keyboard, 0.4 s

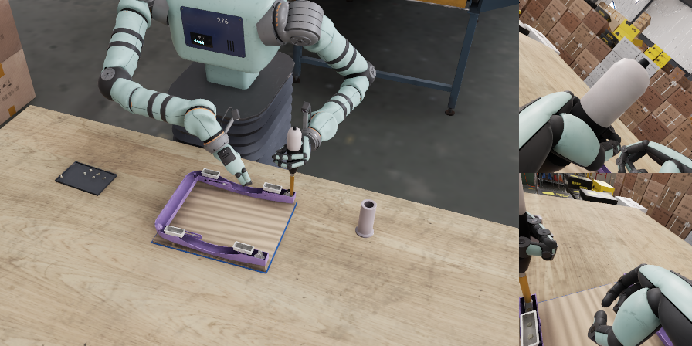R -25 1002 1168, 40 89 23, 36 8 -93, 1, tips 15 29 90, 15 50 92, 5 36 62. L 49 950 1188, -92 -1 -40, -40 -3 92, 0, tips 13 -31 102, 17 -37 103, 4 -36 101. Base. Camera 1132, 0 64 77, 100 -1 0

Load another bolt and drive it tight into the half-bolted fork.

R> x1 L> r3
